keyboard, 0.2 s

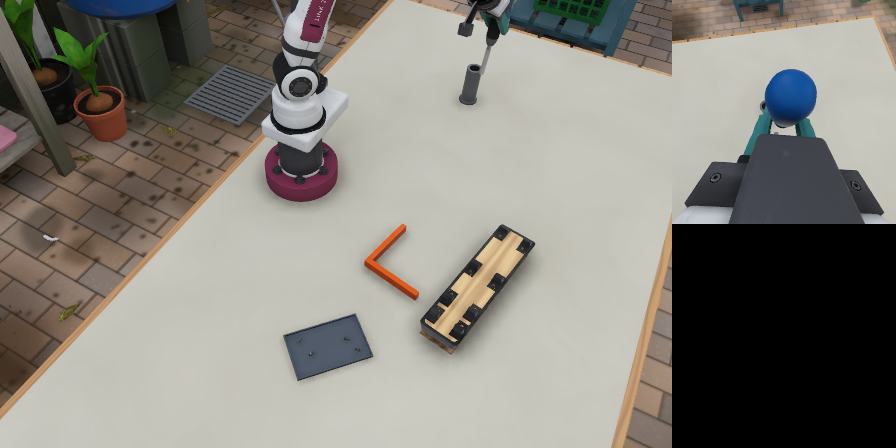R 366 735 1175, 40 78 48, 73 5 -68, 29. Camera 1764, 0 78 63, 100 -1 0

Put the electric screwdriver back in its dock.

> a2 f9 w43 k1 q1 l1 x29
